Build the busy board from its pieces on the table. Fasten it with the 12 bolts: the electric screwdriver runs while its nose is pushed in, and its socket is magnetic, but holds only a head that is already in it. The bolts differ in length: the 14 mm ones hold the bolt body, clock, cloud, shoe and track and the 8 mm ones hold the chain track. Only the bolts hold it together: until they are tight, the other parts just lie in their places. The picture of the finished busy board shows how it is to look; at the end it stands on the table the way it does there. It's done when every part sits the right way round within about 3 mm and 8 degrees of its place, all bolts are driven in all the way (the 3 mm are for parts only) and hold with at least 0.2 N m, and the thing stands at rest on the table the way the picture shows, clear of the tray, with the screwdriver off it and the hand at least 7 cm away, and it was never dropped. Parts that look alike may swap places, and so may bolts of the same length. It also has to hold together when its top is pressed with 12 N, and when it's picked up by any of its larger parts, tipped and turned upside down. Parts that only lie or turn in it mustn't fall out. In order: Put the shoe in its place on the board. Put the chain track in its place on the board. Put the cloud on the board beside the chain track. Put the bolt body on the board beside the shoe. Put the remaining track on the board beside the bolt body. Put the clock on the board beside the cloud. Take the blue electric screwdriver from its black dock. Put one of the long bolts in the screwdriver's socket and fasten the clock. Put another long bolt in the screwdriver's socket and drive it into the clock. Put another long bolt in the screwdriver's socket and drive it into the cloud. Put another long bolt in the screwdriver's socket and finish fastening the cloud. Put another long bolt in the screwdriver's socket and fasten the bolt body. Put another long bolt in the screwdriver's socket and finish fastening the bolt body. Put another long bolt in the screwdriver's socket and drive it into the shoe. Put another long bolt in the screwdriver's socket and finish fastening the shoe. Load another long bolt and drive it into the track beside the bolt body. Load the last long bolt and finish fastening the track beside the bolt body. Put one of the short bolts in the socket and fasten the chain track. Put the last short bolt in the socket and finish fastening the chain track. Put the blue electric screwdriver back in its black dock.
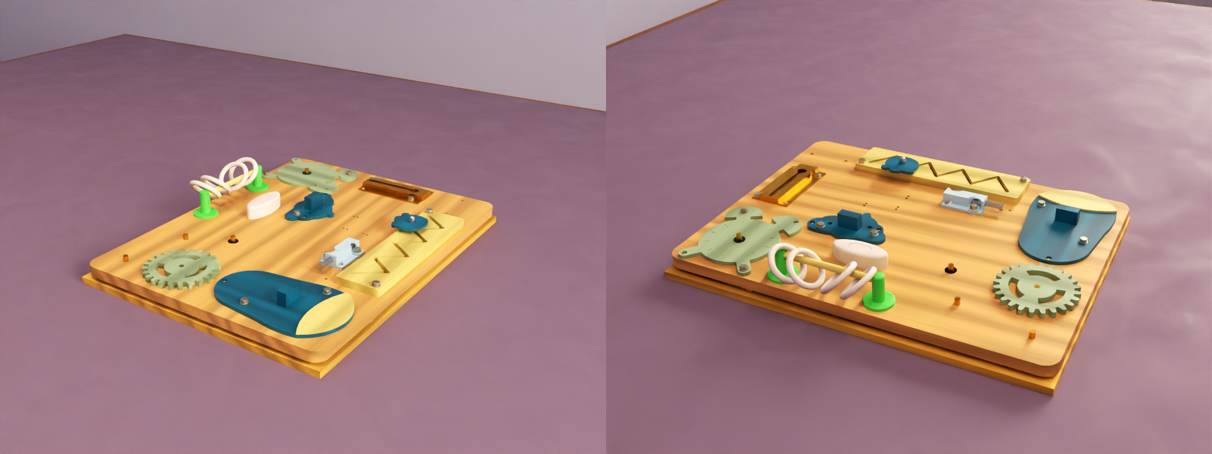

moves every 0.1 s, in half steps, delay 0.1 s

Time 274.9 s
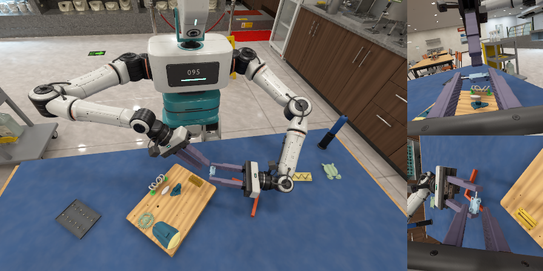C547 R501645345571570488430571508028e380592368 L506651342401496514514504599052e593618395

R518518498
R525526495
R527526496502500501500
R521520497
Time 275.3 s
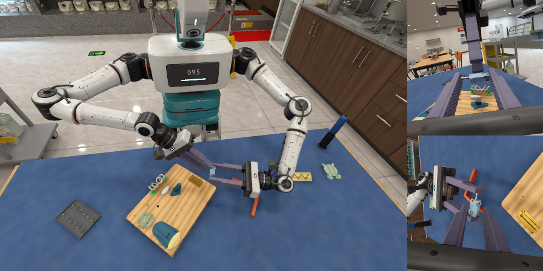C547 R505650344570570488430571508028e385594365 L506651342401496514514504599052e593618395

R513512499
hold
hold
R500500500499500502472
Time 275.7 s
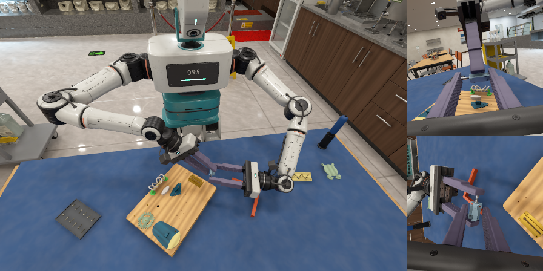C547 R508652344570570489430571508028e387595364 L506651342401496514514504599052e593618395

hold
hold
hold
hold
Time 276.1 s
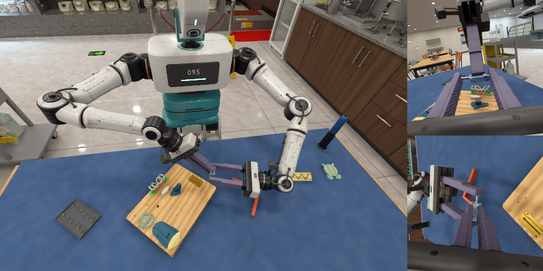C547 R508652344570571488430571508010e387595364 L506651342401496514514504599052e593618395

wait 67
L500500500500500500514
L500500500500500500512
hold
hold
hold
hold
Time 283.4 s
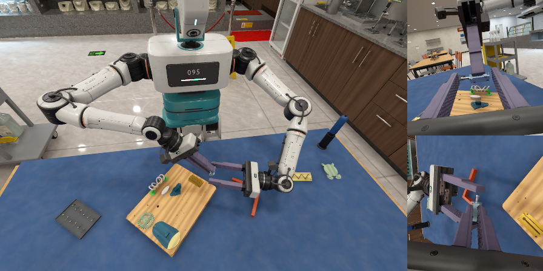C547 R508652344570571488430570508010e387595364 L506651342401496514514504599064e593618395

hold
L503500499
L507500500
L514500497
L519502496
R494494501 L521502497
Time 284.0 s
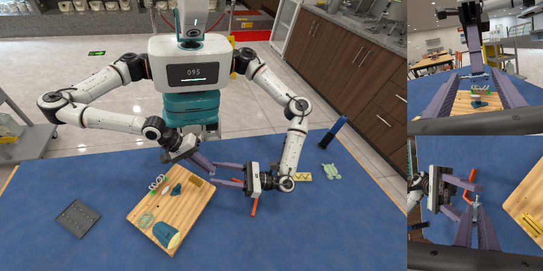C547 R508652344570571488430571508010e387595364 L509651342401496514514504599064e593618396

R487488501 L521500497
R475486498502502504500 L534502498500502496500
R460492491506506509500 L555508500501502491500
R454518472514512523500 L578518508502504478500
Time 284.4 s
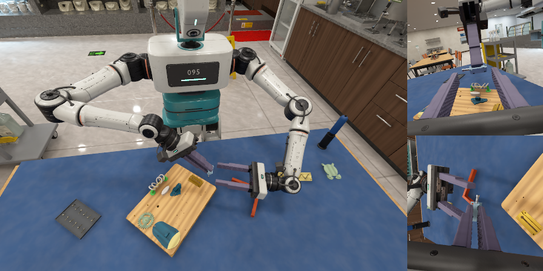C547 R504650343568572488428569510010e384593366 L515651341401498515515504599064e595617397

R450550451521518537500 L592528519504508460494e528448511
R450570441523522546500 L601532525505510451500
R448572440520526546500 L602534526506510449500
R445570441517526547500 L604534527506510449504
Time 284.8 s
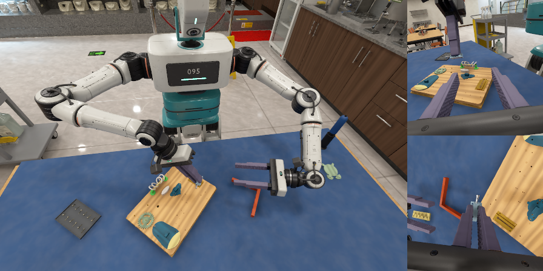C547 R493661333544590493415544530010e394590360 L536657345406526520520495598064e601606400

R445566441515526547500 L606532523506510449490e513448506
R448566445514526545500e583506475 L606532523506508449491
R451564447512526544500 L606530523504506450500
R466556464507518530500 L607530526502506449500e518468521
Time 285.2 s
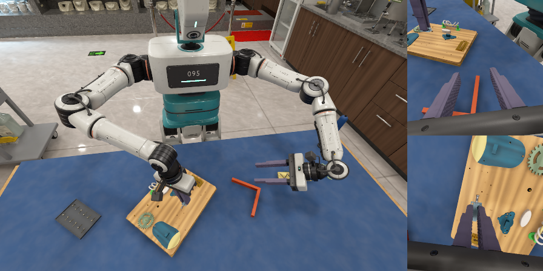C547 R481675320510599500414509551010e412591355 L559664350423558527521483596048e604594402

R484550485 L610534526503506447500
R494530494498502503500 L609530523500504448500e518482524
L609528523500502448500
R502500501 L612528522499502450500e518488528
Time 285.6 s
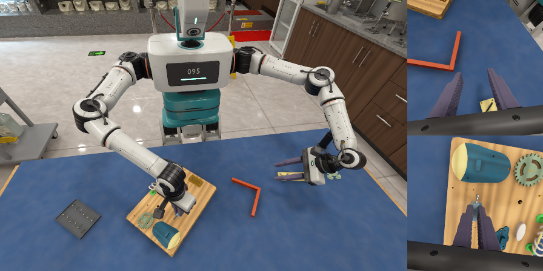C547 R477684317500600502417499556010e416595354 L583671356452582530515475596049e608590408

L613526520498502448500
L610526521498502448500e517494530
L606522521496500450500
L578526515498500463500
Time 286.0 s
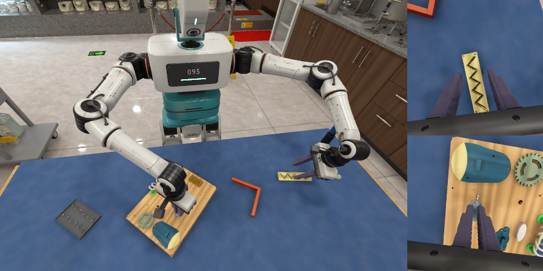C547 R477684317500600502417499556010e416595354 L607677361487595529505472596049e612589414

L544532509499502480500e504512505
L518524505499502490500
hold
L500500500
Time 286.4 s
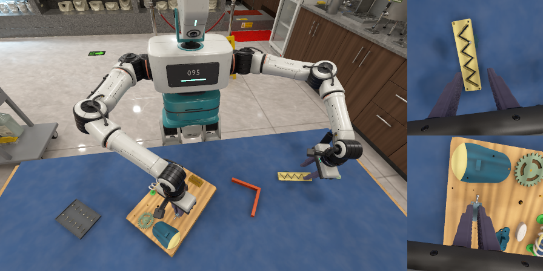C547 R477684317500600502417499556010e416595354 L616682363500596527502473596049e612590415

hold
hold
hold
hold
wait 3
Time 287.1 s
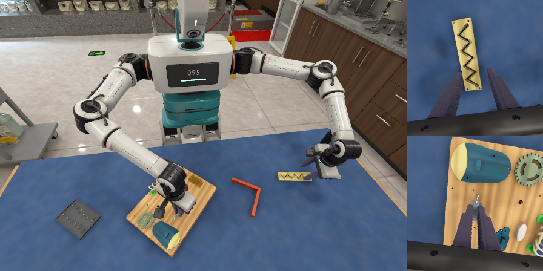C547 R477684317500600502417499556010e416595354 L616682363501596527502473596049e612590415

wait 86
R500506500 L501506498
R500516500 L500520496
R500520500 L500532496502498501500
R503518499 L499538497
R503512499 L500536500
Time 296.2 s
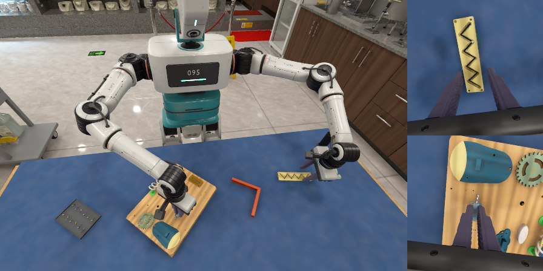C547 R477687317500600502417499556010e417597354 L616687362500596528501472596049e611593412

R500506500 L500528504
L500518504500500500460
R497502501 L501508503500500500460
R499504502 L501504503500500500460
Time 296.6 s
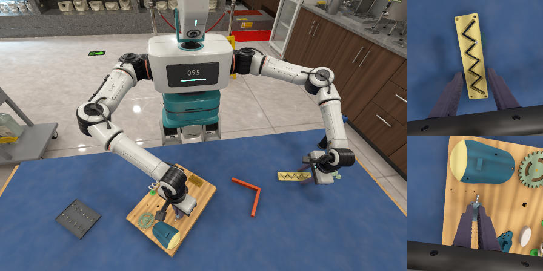C547 R477688317500600502417499556010e417598354 L616692362500596528501472596048e611595411

R500506500
hold
R500504500 L500502500500500500490
L500502500500500500490
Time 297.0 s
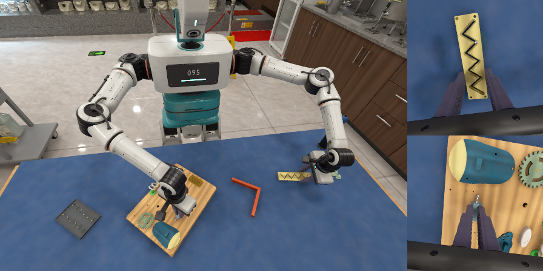C547 R477689317500600501417499556010e417598354 L616693363500596528501472596038e611595412

L500502500500500500490
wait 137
L500498500
R500500500 L502490501
R500498500500500500515 L498478499
R500498500500500500505 L491460496500500504500
